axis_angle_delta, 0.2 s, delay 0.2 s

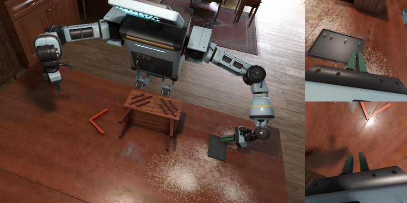R 524 -366 236, 0 0 -100, 67 74 -1, 18. L 358 534 18, 4 -76 -64, -100 -6 0, 6. Base. Camera 1159 258 1019, -67 -14 -73, -30 95 9

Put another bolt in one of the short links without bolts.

right position: 0.0 0.0 0.0
left position: 0.0 -0.4 1.4; rotation: 0.05 0.89 0.45 2.2; gripper: 0.0
base: 0.0 0.0 0.0
